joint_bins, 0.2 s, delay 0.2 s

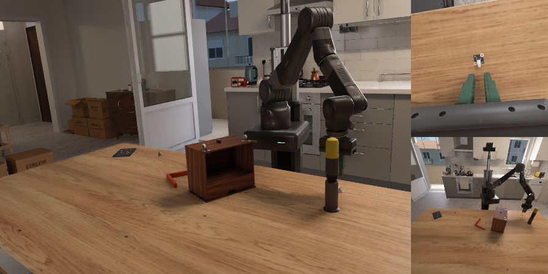R joints -44 56 79 4 47 58, 483 338 80, -6 2 -100, 29 96 0, 15. Torso joints 495. Base. Camera 1688 466 503, -86 -45 -23, -45 89 -7

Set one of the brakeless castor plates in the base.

128 132 128 126 125 128 35 128 128 128 128
